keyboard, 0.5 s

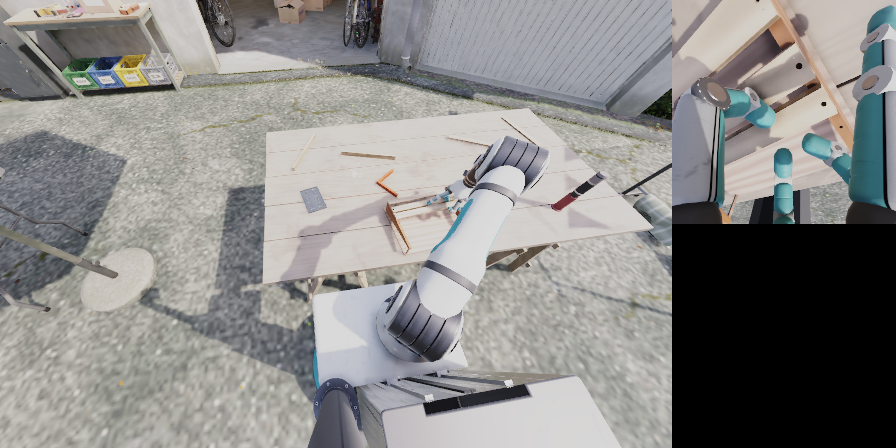R 516 821 610, -11 99 0, 24 3 -97, 34, tips 0 -25 132, 99 -32 141, 15 19 132, -15 20 133, -91 -29 144. Base. Head -8 58. Camera 1655, 0 85 53, 100 0 0

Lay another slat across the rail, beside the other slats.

> a8 r31 s5 q5 l1 z12 thumb 0 -4 0 index 10 -4 -8 middle 3 4 0 ring -3 3 0 little -18 -7 -12
